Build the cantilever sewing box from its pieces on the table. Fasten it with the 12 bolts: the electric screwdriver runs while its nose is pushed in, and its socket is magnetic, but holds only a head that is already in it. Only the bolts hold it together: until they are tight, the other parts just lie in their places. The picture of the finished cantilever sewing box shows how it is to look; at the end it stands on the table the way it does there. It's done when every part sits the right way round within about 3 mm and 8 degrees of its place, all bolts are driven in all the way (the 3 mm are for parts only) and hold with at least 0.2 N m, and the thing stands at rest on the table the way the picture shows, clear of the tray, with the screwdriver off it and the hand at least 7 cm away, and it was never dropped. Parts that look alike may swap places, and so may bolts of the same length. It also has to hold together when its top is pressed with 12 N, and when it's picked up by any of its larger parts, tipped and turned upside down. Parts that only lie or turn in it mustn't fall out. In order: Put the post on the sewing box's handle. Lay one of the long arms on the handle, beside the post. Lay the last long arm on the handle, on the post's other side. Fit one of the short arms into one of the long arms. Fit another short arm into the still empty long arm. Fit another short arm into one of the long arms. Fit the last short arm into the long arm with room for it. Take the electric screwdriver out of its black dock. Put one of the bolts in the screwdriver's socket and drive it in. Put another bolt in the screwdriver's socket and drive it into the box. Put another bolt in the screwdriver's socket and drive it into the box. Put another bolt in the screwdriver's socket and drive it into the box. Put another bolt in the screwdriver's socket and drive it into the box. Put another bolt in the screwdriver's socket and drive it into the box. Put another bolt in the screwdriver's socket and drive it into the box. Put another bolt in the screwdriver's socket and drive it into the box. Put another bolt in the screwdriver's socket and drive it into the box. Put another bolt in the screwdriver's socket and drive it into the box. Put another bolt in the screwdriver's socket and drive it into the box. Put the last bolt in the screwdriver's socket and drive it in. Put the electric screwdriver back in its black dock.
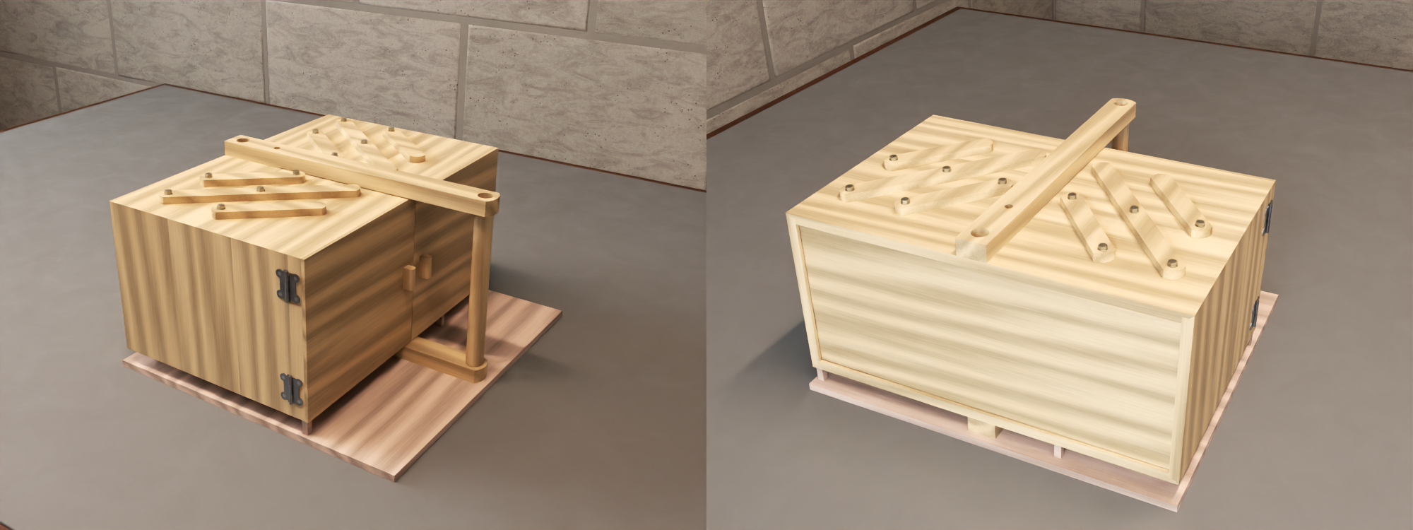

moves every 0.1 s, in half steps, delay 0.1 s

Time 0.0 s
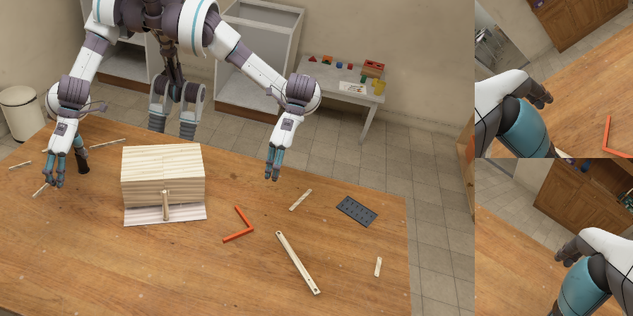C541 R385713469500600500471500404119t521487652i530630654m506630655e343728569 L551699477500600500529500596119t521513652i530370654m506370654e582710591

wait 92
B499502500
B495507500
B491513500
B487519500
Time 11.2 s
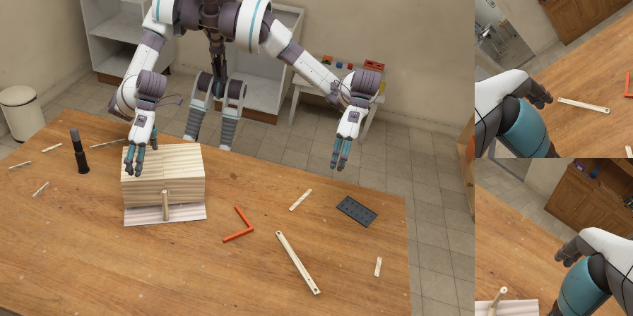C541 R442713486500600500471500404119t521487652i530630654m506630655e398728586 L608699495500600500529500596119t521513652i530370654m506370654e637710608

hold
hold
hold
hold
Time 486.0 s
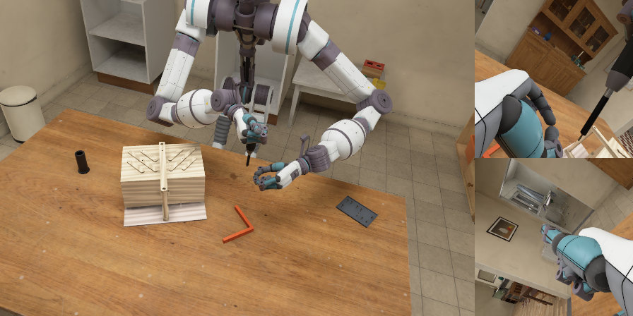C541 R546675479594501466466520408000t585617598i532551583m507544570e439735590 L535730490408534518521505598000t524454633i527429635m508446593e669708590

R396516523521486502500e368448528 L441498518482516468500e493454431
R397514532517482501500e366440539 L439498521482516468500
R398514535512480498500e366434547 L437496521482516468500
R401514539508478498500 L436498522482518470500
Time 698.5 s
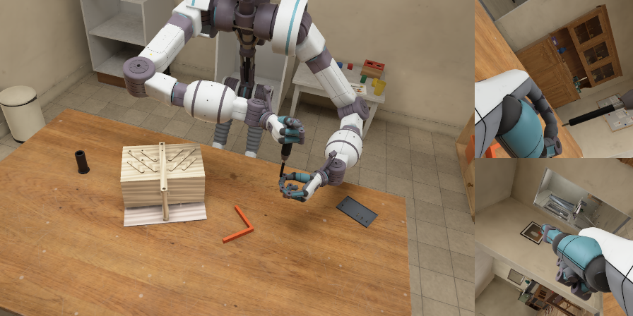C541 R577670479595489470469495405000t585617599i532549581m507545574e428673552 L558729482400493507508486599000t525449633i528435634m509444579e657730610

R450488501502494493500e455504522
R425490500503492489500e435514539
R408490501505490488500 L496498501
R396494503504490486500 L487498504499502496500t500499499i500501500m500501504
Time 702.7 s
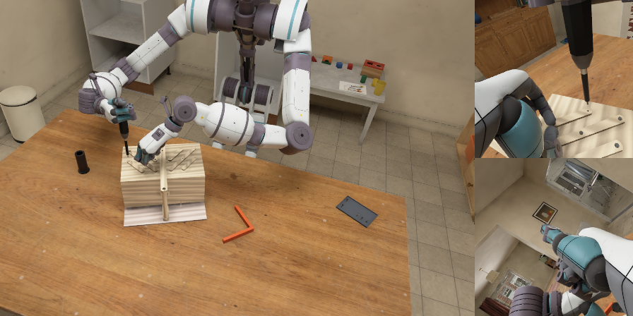C541 R436685518599490505505495400000t585617599i532548580m507545573e385724651 L438734509479596516560500580000t524453633i527429635m509446593e576716533

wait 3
R500500500
R502504499
R502510499
R502514499
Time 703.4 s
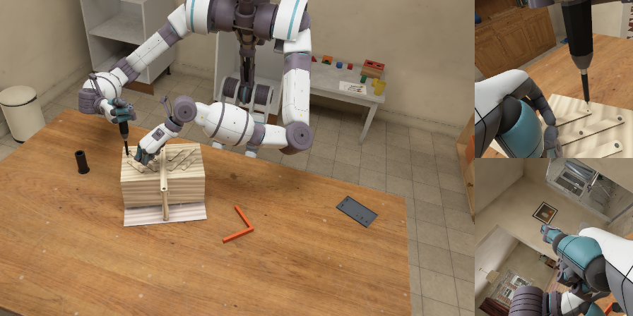C541 R436685518599490505505495400000t585617599i532548580m507545573e385724651 L438734509479596516560500580000t524453633i527429635m509446593e576716533

R501516502
R501516502
R502514501
R502510499
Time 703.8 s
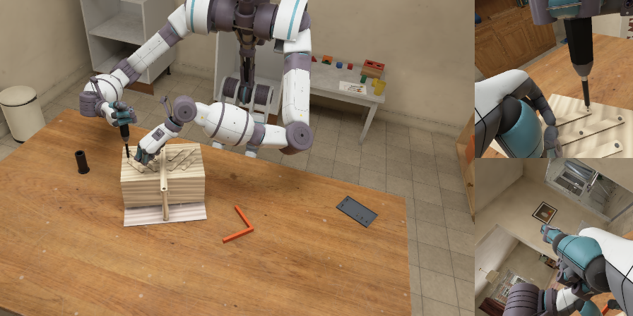C541 R437688518599490505505495400000t585617599i532548580m507545573e387726652 L438734509479596516560500580000t524453633i527429635m509446593e576716533

R502506499
R500504500
hold
hold
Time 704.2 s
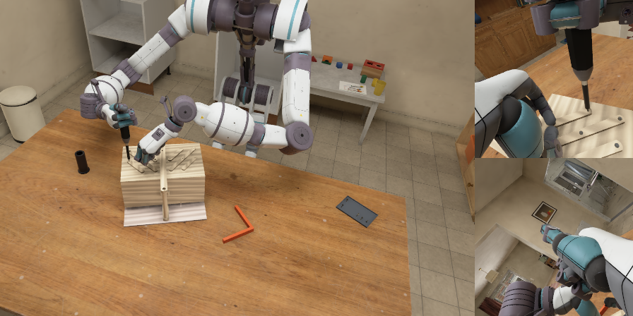C541 R437690518599490505505495400000t585617599i532548580m507545573e387727652 L438734509479596516560500580000t524453633i527429635m509446593e576716533

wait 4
R501500502
hold
hold
hold
R500500500
R500504500
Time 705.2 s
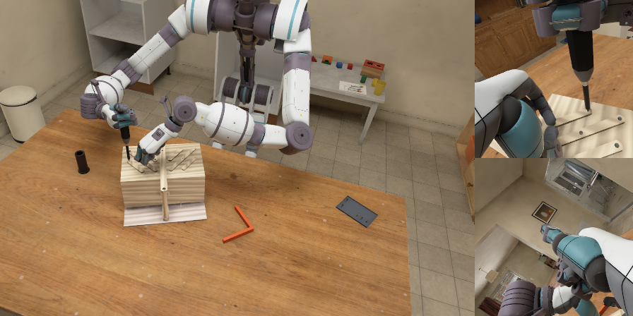C541 R437691518599490505505495400000t585617599i532548580m507545573e387727652 L438734509479596516560500580000t524453633i527429635m509446593e576716533

R502506499
R502508499
R500506500
R500508500
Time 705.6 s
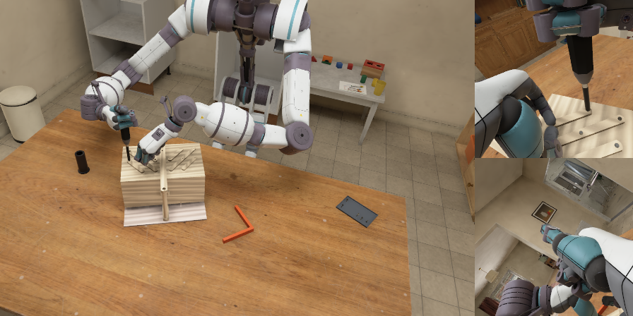C541 R437692518599490505505495400000t585617599i532548580m507545573e388727652 L438734509479596516560500580000t524453633i527429635m509446593e576716533

hold
hold
Ri500501496
hold
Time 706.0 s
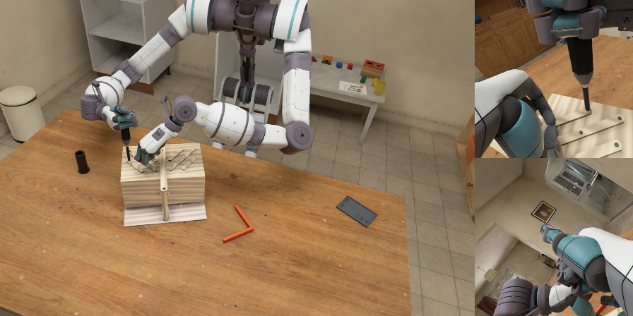C541 R437692518599491505505495400000t585617599i532548580m507545573e388727652 L438734509479596516560500580000t524453633i527429635m509446593e576716533

hold
R498506501e530528495
hold
hold
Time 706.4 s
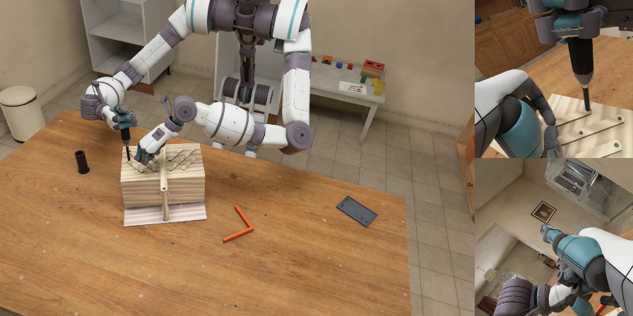C541 R437693519599491505505495400000t585617599i531548580m507545573e389729652 L438734509479596516560500580000t524453633i527429635m509446593e576716533

R499504498
hold
R498508499
hold
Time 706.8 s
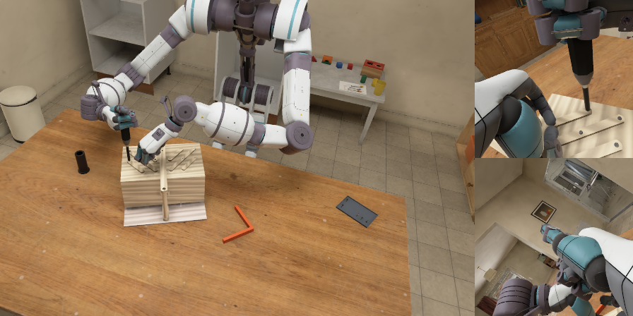C541 R437693518599491505505495400000t585617599i531548580m507545573e391730651 L438734509479596516560500580000t524453633i527429635m509446593e576716533

hold
hold
hold
hold
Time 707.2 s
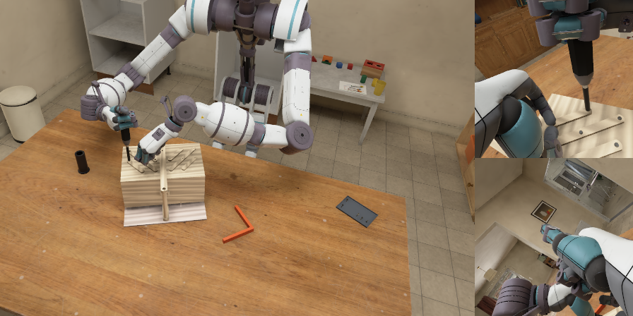C541 R437693518599491505505495400000t585617599i531548580m507545573e391730651 L438734509479596516560500580000t524453633i527429635m509446593e576716533

R500506500
hold
hold
R498506499 L504500499498500499500
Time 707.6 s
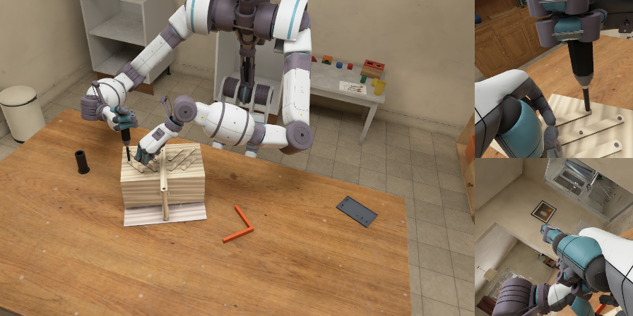C541 R437693519599491505505495400000t585617599i531548580m507545573e391730651 L438734509479596516560500580000t524453633i527429635m509446593e576716533

R498508499 L511498496494500495500
L526496496492502488500
L547494496488504483500
L566490497483508480500
